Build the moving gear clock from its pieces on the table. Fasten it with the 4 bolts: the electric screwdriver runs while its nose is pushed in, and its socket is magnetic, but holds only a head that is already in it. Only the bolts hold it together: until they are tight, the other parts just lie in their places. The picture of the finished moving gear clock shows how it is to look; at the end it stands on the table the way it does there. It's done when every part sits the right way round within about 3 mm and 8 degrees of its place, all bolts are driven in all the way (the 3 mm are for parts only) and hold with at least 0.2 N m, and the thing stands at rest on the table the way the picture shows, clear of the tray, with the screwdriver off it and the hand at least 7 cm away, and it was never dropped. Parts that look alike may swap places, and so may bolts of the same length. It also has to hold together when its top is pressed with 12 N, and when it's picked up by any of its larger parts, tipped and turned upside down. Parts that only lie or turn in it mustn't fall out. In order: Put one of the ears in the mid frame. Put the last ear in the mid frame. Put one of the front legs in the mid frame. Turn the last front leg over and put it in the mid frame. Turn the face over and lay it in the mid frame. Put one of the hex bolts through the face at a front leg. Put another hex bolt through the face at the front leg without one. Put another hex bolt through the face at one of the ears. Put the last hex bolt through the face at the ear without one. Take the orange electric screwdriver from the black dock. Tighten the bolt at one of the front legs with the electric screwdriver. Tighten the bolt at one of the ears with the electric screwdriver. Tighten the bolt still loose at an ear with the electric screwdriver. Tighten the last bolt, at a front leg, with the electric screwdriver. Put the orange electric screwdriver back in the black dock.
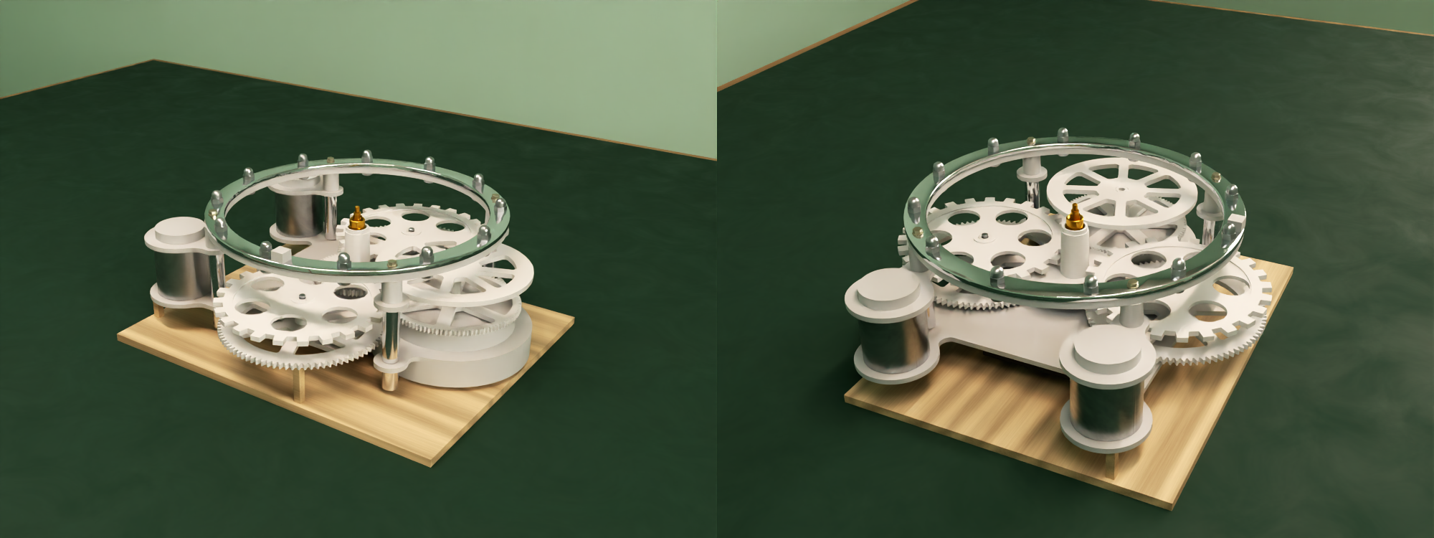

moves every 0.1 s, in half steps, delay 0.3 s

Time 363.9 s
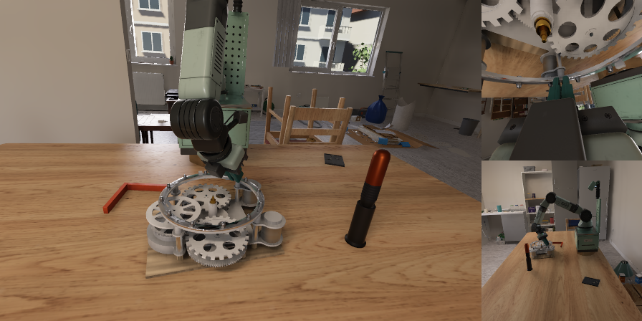C525 R502575387533576556413500550006e483461398

hold
hold
hold
hold
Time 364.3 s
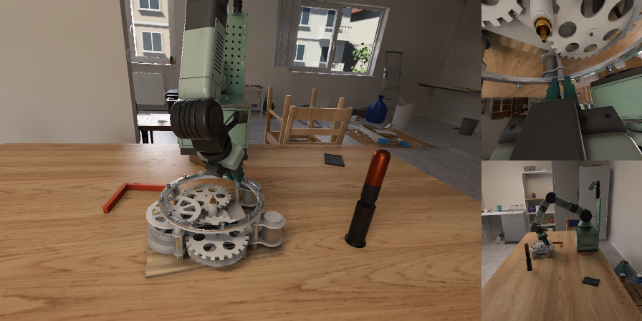C525 R502575387533576556413500550012e483461398

hold
hold
hold
hold
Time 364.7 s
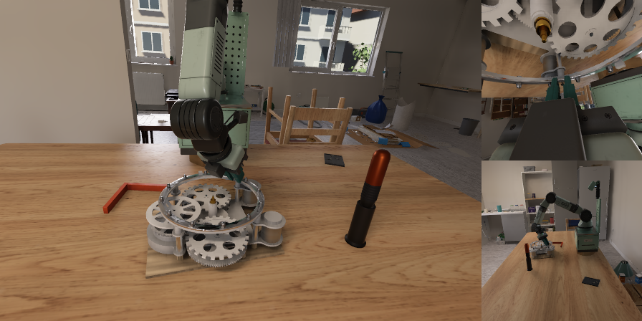C525 R502575387533576556413500550012e483461398

hold
hold
hold
hold
